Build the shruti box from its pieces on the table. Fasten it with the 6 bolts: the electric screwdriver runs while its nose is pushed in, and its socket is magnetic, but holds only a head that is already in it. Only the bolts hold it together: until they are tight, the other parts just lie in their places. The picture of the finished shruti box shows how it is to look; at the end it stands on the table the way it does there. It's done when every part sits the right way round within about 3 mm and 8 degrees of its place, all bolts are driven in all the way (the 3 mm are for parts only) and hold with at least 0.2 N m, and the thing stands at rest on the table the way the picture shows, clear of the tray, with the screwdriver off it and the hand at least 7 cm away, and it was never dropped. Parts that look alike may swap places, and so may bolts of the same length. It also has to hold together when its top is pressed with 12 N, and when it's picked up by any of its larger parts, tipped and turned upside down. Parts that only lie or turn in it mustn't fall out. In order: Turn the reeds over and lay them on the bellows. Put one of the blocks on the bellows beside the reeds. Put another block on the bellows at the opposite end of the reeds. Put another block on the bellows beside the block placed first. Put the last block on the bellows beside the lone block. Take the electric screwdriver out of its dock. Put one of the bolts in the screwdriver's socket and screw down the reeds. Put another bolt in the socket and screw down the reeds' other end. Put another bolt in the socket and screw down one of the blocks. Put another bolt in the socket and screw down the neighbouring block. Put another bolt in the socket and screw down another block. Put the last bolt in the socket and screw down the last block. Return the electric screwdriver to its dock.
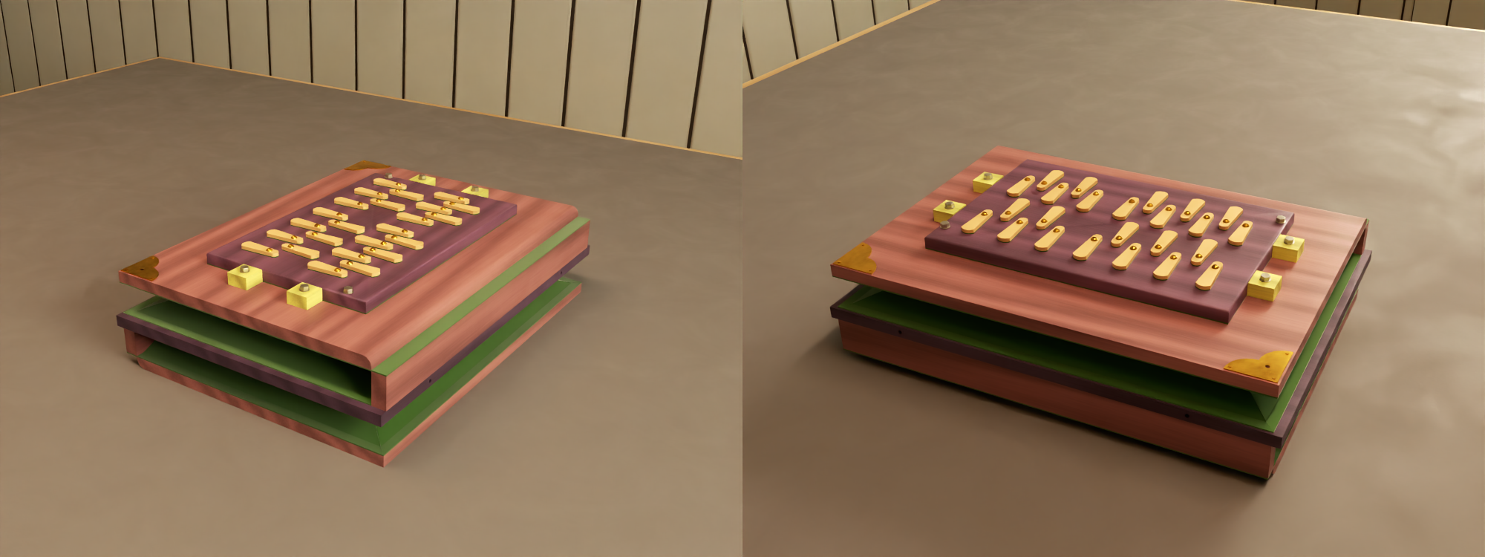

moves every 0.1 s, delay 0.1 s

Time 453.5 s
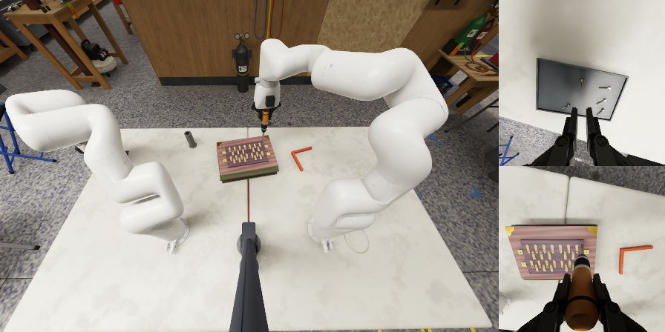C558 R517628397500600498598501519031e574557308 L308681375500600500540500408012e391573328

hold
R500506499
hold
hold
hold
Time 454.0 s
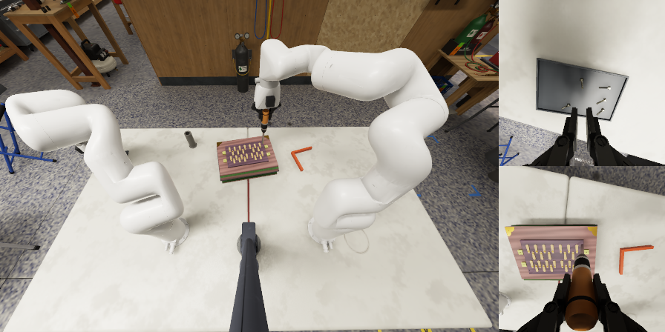C558 R517628397500600498598501519031e574557307 L308681375500600500540500408012e391573328

R500506500
hold
hold
R501506499
hold
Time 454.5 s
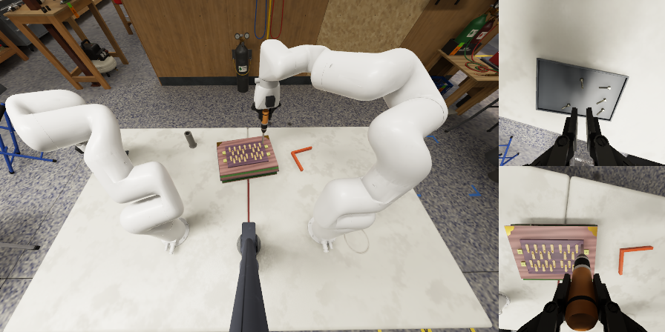C558 R517628397500600498598501519031e574557308 L308681375500600500540500408012e391573328

hold
hold
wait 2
Re496500498
hold
hold
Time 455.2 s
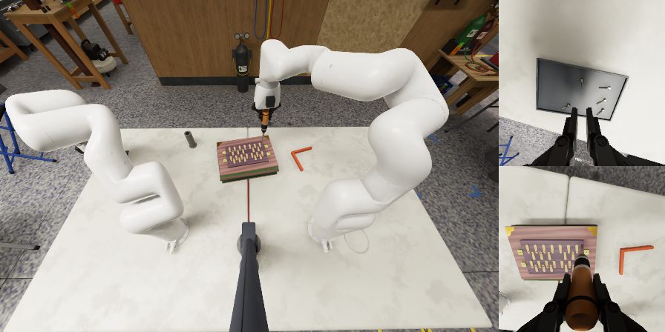C558 R517628397499600498598501519031e573557307 L308681375500600500540500408012e391573328

hold
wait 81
L500500500500499500500
L500500500500495500500
L501500500500489500500
L501500500500479500500
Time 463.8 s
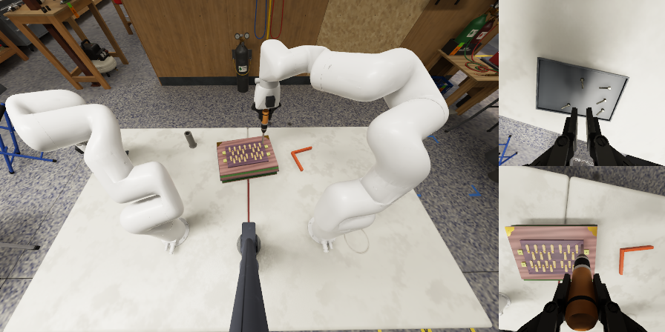C558 R517628397500600498598501519031e573557307 L308681375500600500543500410012e391573328

L501500501500471500500
L502500501500466500500
L502499501500464500500
L502499500500463500500
L502500500500464500500e508504508
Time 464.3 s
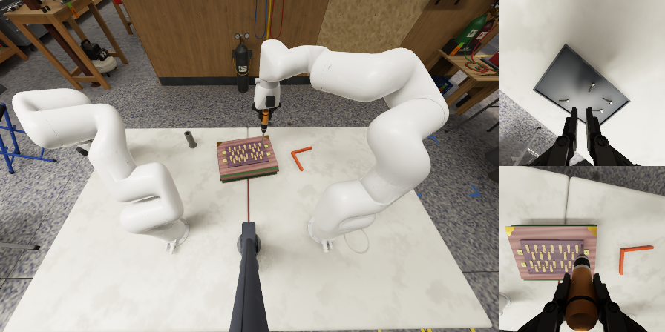C558 R517628397500600498598501519031e573557307 L309681375501600500583500445012e393574330

L502500501500464500500
L502500501499464500500
L501499500499464500500
L502500501500464500500
L502499501500463500500
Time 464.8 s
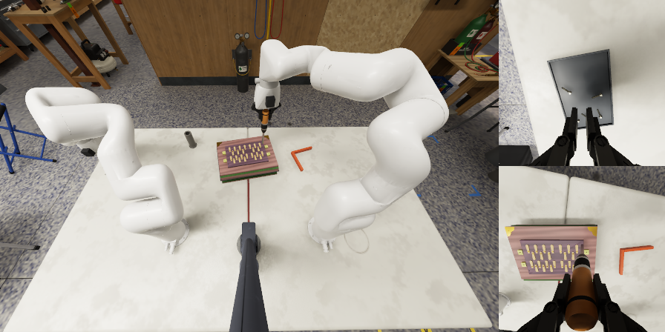C558 R517628397500600498598501519031e573557307 L310681375501600500599499510012e397575334

L502500501500463500500e509505508
L502500501500464500500
L502500500500464500500
L501499499500463500500
L503501500500463500500
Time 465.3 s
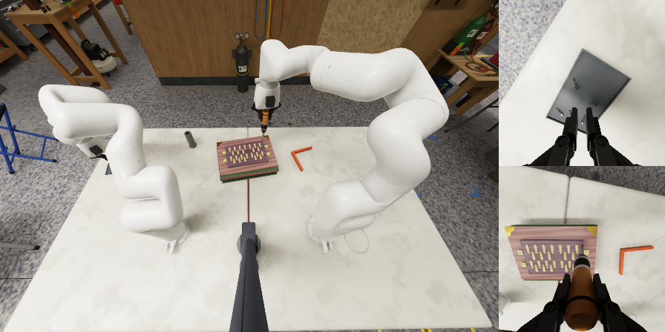C558 R517628397500600498598501519031e573557307 L311680376500600501569499572012e401578337

L501499501500463500500e509507508
L501499501500464500500
L502500501500464500500
L502500501500463500500
L502500500499463500500
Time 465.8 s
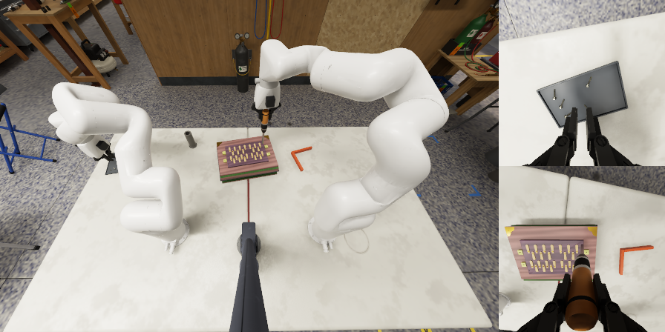C558 R517628397500600498598501519031e573556307 L312680376500600501507499600012e405581341

L502499501500464500500
L502500501500464500500e507509508
L501500500500463500500
L503500501500463499500
L502499500500464500500
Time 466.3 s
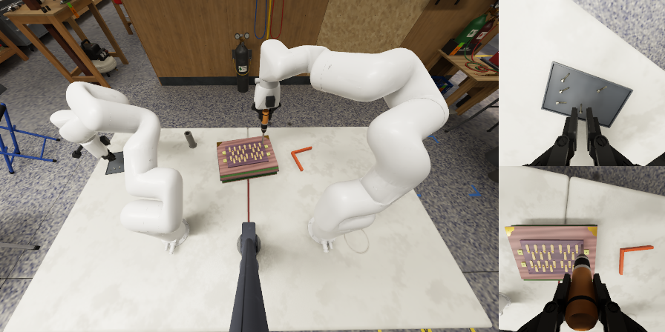C558 R517628397500600498598501519031e573556307 L313680376499600501441499581012e409585344

L501499501500464500500
L502500501500463500500e506510507
L501500500500463500500
L503500501500464500500
L502500500500464500500
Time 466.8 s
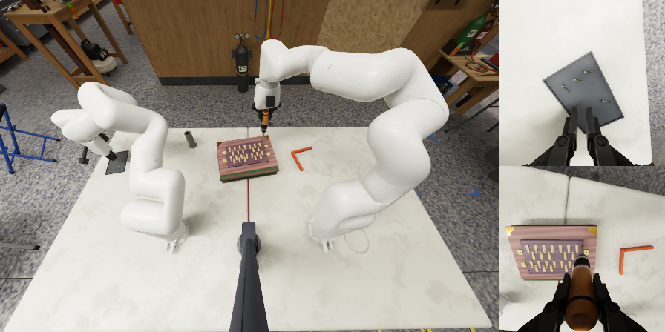C558 R517628397500600498598501519031e573556307 L314680377499600500403499524012e413589347

L502500501500465500500
L501500500500470499500
L501499501500476500500e503507504
L500501500500485500500
L502504501500493500500
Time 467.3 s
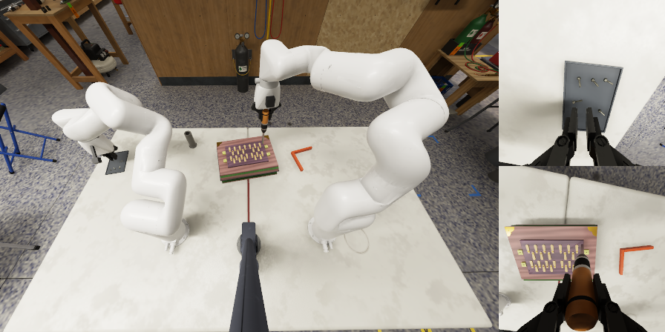C558 R517628397500600498598501519031e573556307 L315679377499600500407499465012e415592349

L499504499
L500503500
L500502500
hold
hold
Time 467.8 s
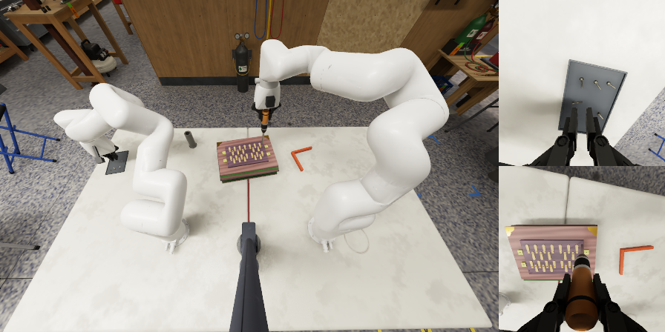C558 R517628397500600498598501519031e573556307 L315681377499600500409499459012e415593350

hold
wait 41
R500504499 L501502498
R501500499 L503507494500499500500
R501496499 L505512489500498499500
R501491499 L506515487500498499500
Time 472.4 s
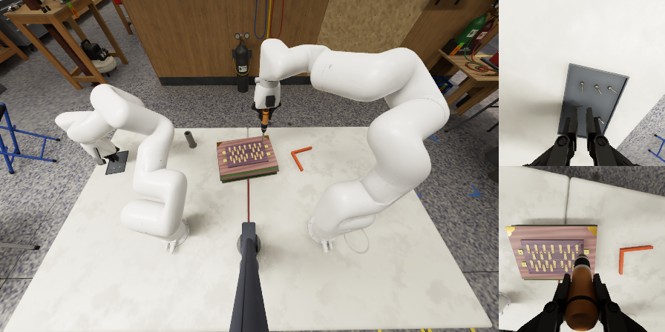C558 R517627397499600499598501519031e573556307 L316683375500600500409500458012e416593350

R498482498 L505513488
R494471494 L503510494
R488467488 L500507498
R481464482 L500506499
R475462477 L500505500
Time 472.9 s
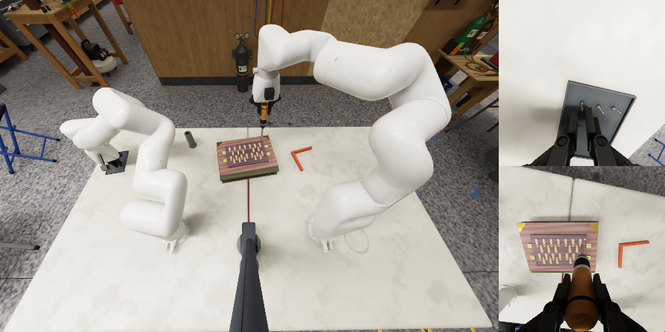C558 R514616393500600498598501518031e573556305 L318689371500600500410500457012e416594350

R473464474 L500505500
R473469474 L500504500
R474473474
R479479478
R485486485
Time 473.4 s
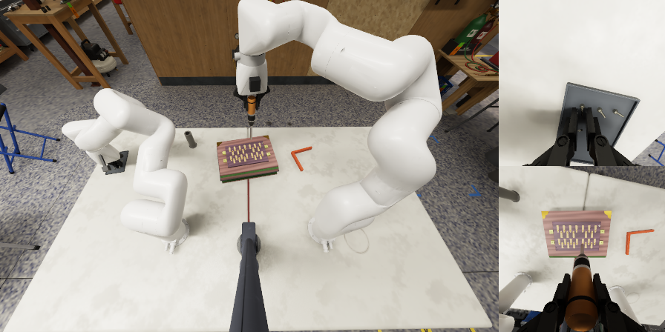C558 R500599379500600498598501519031e570556303 L318690371500600500410500457012e416594350

R492493492
hold
hold
R500499500
hold
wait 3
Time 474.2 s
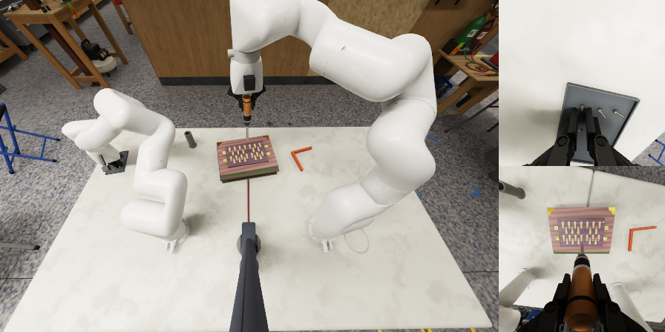C558 R497596376500600498598501519031e569556303 L318690371500600500410500457012e416594350

hold
hold
L500501500500499500494
L500501500500499500494
L500501500500500500494
L500501500500500500495
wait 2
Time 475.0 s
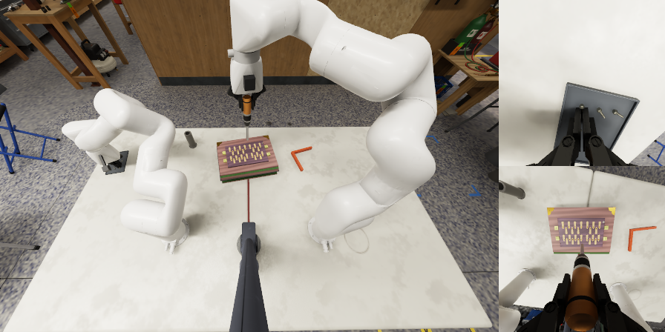C558 R497596376500600498598501519031e569556303 L317690371500600500410500456002e416594351

hold
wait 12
L500498500
L500492500
L501481500500501500500e505494497
L504467500500504499500
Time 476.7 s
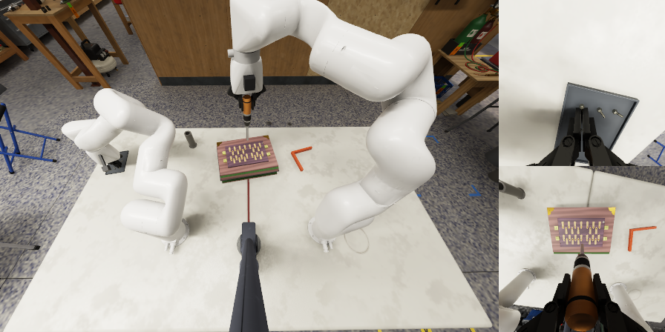C558 R497596376500600498598501519031e569556303 L318689371500600500410500456002e416594350

L511463500500510497500
L521468501499521495500
L533479502499531492500
L538485503500535490500e510481485
L538489501501534489500
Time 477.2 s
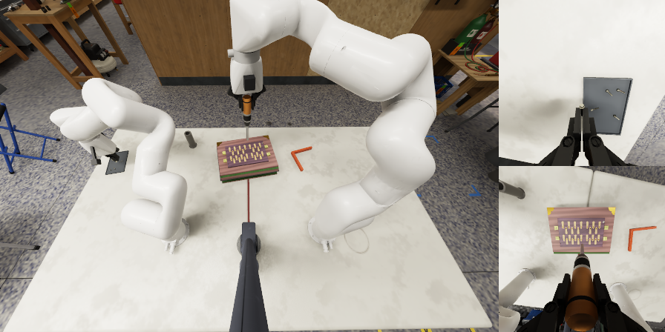C558 R497596376500600498598501519031e569556303 L327673372507600499401506485002e421583343

L538490503502535489500
L538490502503535489500
L539490502505535488500
L538490502506534488500
L538490502507534488500e500484481
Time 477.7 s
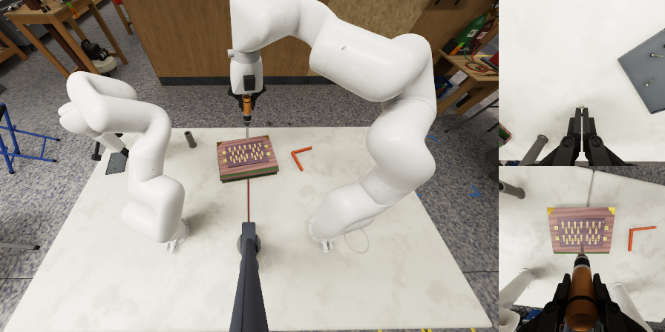C558 R497596376500600498598501519031e569556303 L347668372524597495415524548002e424573334

L538490502508533488500
L538490502510532488500
L538490502511531487500
L539491501512532486500
L537491501513531487500e494490483
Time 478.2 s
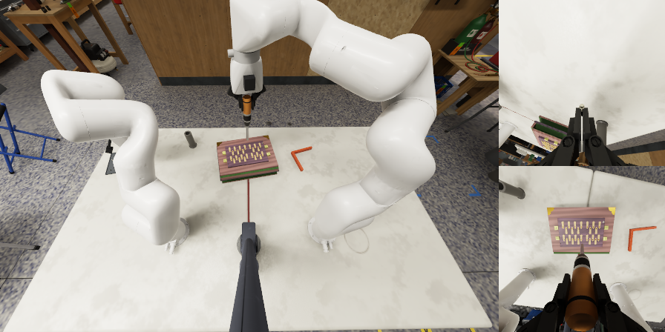C558 R497596376500600498598501519031e569556303 L368662373540591491466524591002e423564322

L537492501514530487500
L539493502515530487500
L537494501516529486500
L538494502517528486500
L538495501518528485500
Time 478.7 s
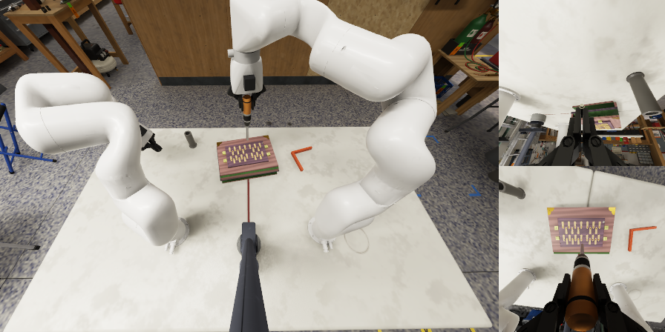C558 R497596376500600498598501519031e569556303 L389658374555582487526498597002e419559313

L538495502519527485500
L539496502520526485500
L536496502521524485500
L538496501522525485500
L537496502523524485500
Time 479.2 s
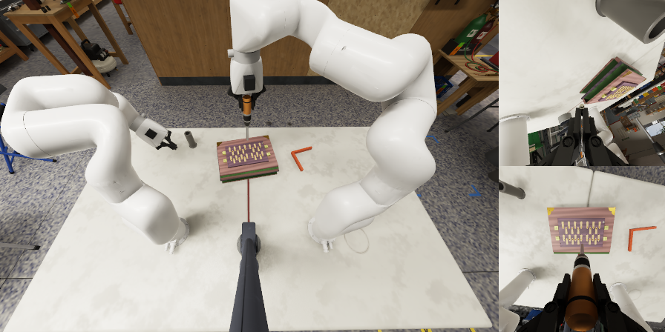C558 R497596376500600498598501519031e569556303 L409656375569571483562455564002e417558309

L537498501523522484500
L536499500523521484500
L538499501525521484500
L537499502526520484500
L536501501526518483500e508504508
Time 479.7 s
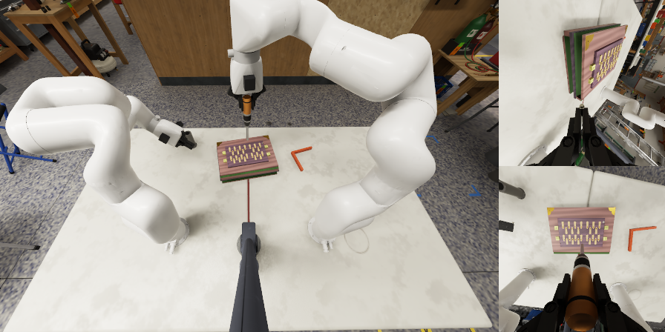C558 R497596376500600498598501519031e569556303 L430654376580557480559420507002e418558310

L536501502527517483500
L537501502527516483500
L537501502528515483500
L538502501529514483500
L538502501529513483500
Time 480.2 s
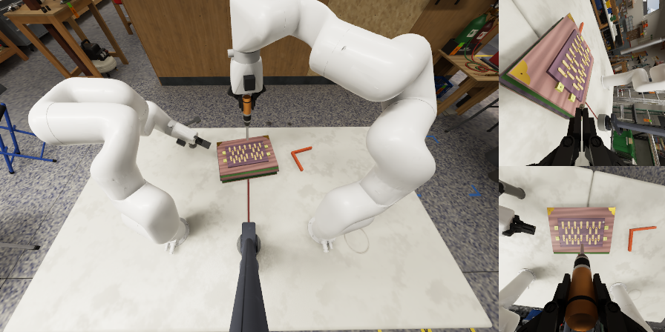C558 R497596376500600498598501519031e569556303 L450655377588542478526418450002e422560315

L538501501529512483500
R498499501 L537501501530511482500
R492499502 L535501502530509482500
R485499503 L536502502530508482500e513509512
R480499505 L535501502529506484500
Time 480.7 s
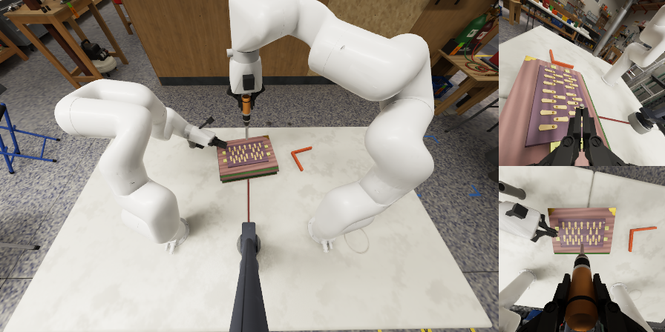C558 R495596376499600498598501518031e569556304 L470656378594525476489456411002e426563321

R481499505 L529500502525505486500
R486501504 L522500501519503489500
R493502502 L513501500511501494500
R498502501 L505501501505500497500
R499502499
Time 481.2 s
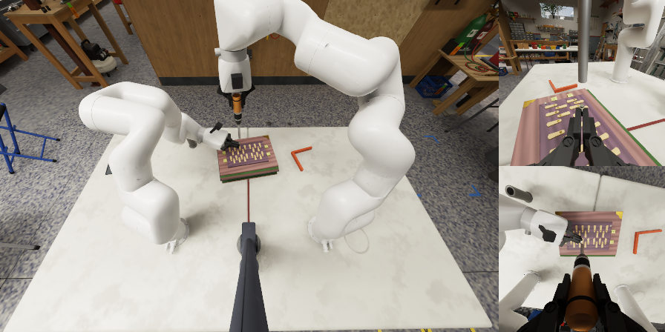C558 R487597378500600498598501519031e564560312 L484656378596513476476499403002e431567325

R500501499
hold
hold
hold
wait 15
R500503501
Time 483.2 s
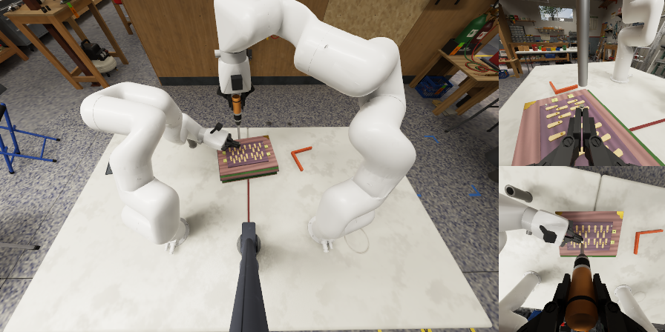C558 R487597378500600498598501519031e564559311 L485656378596512476476500403002e431567325

R500509501
R500513501
R500512500
R500509500
R499506500
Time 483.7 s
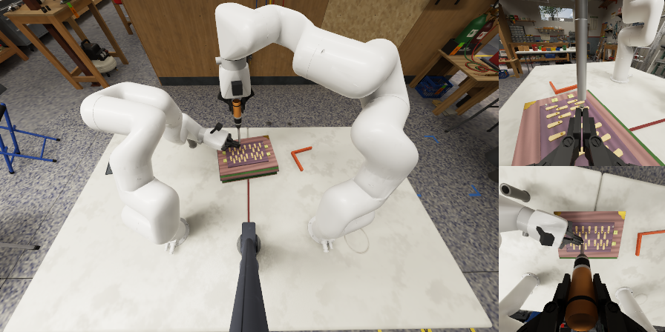C558 R487603378500600498598501519031e565559310 L485656378596512476476500403002e431567325

R500504500 L500499500
R500503500
R500502500
hold
hold
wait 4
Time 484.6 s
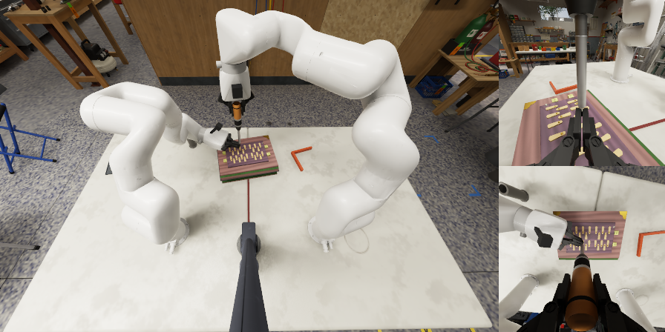C558 R487605378500600498598501519031e565559310 L485656378596512476476500403002e431567325

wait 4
R499500500500503500500
R499500500500508500500
R500500500500519500500
R500500500500531501500
R500500499500539501500
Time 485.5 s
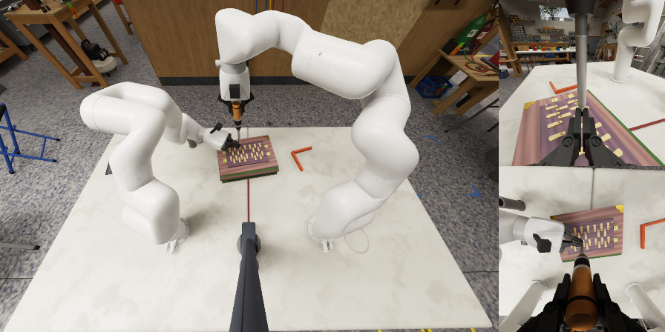C558 R487605378500600498600500497031e565559310 L485656378596512476475500403002e431567325

R500500499501541500500
R500499499501542500500
R501499500500543501500
R500500500500543501500
R499499499500542501500
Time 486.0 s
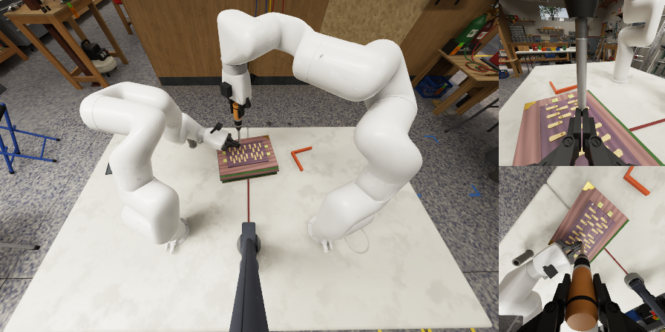C558 R488605378499600499568500427031e566558307 L485656378596512476475500403002e431567325

R499499499500530501500
R500499500500513501500
hold
hold
hold
hold
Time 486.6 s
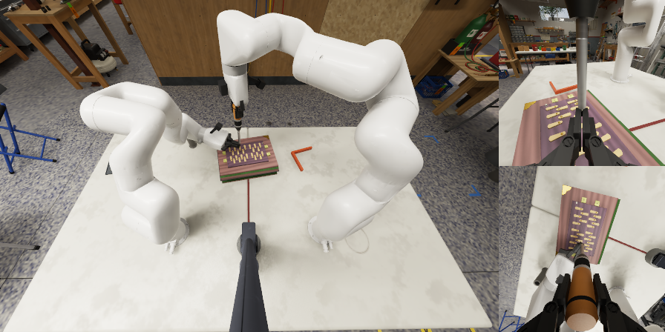C558 R488605378499600500539500408031e565558307 L484656378596512476476500403002e431567325

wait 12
L500501500500500500514
L500501500500500500504
L500500500
L494498501
L486496503
R499497499500498500500 L475494506500500501500
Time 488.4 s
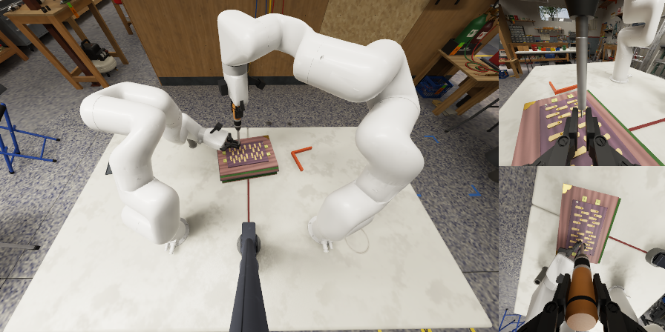C558 R487605378498600500539501408031e566558306 L484656378596512475475500403010e430567325

R498495498500494500500 L469492507500500502500
R495496494500486500500 L460494506499500505500
R492500491500479500500 L456497502498500507505
R489503489500473500500 L452500500497499511500e491495494
R487504487500469499500 L448502499497499514500
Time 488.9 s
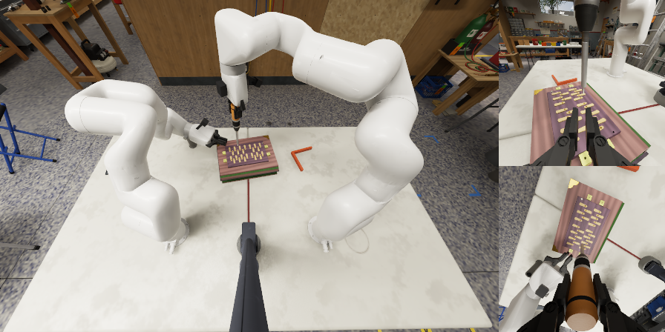C558 R485604376498600500556501417031e565558306 L466653381595518476476497403010e425566324

R486507486500467499500 L447503498497499515500
R487508487500468500500 L449504497496498515496
R488510488500467501500 L449504497496497515500
R488512487500467500500 L448504498497497515500
R488512487500468500500 L448505498497497515500e496498497
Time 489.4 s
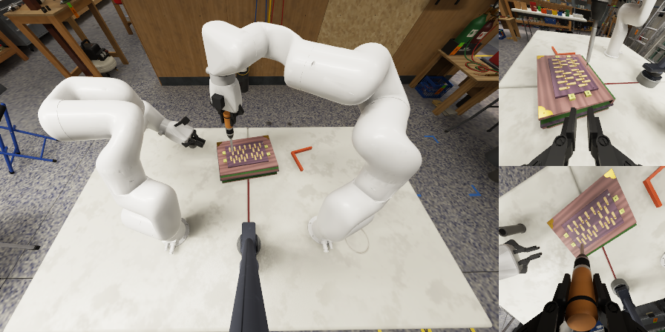C558 R478609369499600499593500464031e564558307 L437654380588541478483485403014e419562320

R489513487500470500500 L448504498497497515500
R491511490500475501500 L450505498497497514500
R493508492500482500500 L449505499498496515500
R496505496500490500500 L450507497498496515500
R497504497499495500500 L448507497498495515500e498502504
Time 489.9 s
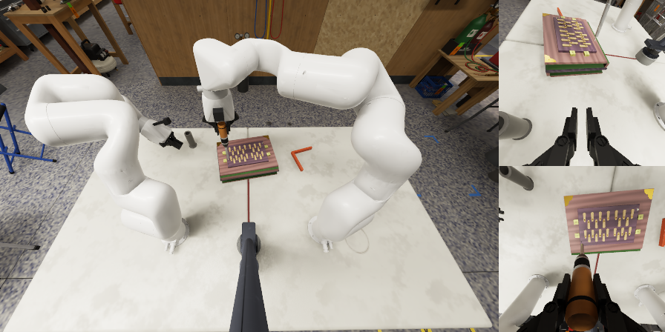C558 R473615363500600499599500514031e563558306 L409657378576563481496477403012e416562318

R500503500 L448509497498495514500
R500502501 L448509498498495514500
L447510498498495514500
R500499500 L449511498499495514500
L449512497499494515500e499507510
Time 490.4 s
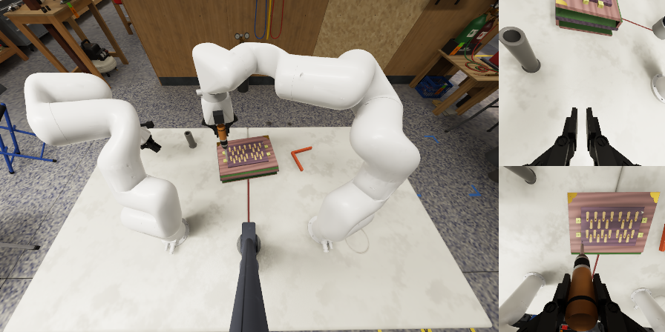C558 R472617362500600498598500518031e563559307 L380662377558580486512474404012e414564322

L447511498500493515500
L450512498500494514500
L449513497500493514500
L451514498501493514500e497510514
L450515498502494514500
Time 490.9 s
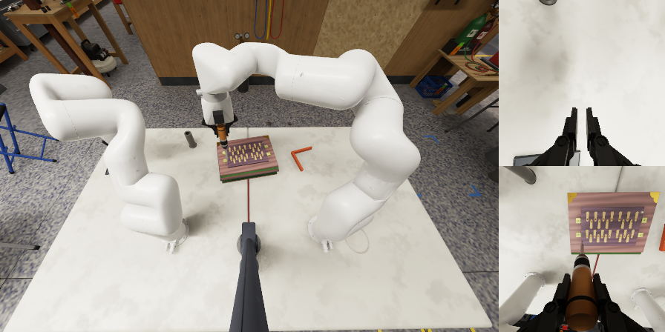C558 R472617362500600498598501518031e563558307 L352668376537592491530479407012e411568328

L450514498502494514500
L449513497502493513500e492514514
L450514498502493513500
L450514498503493513500
L457511499503494512500
